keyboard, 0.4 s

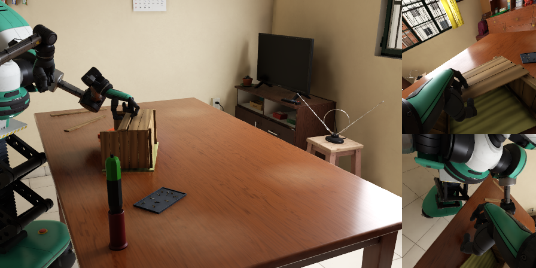R -576 312 1474, 11 98 -17, -53 20 82, 20, tips 16 22 106, 17 72 107, 6 43 74, -10 41 66, -21 39 60. L -286 430 1541, 21 94 -28, -98 20 -6, 16, tips 16 -26 106, 17 -68 107, 6 -45 62, -10 -43 56, -22 -42 51. Base. Camera 582, 0 30 95, 100 0 0

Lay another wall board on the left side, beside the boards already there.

R> x1 L> a1 f4 x15
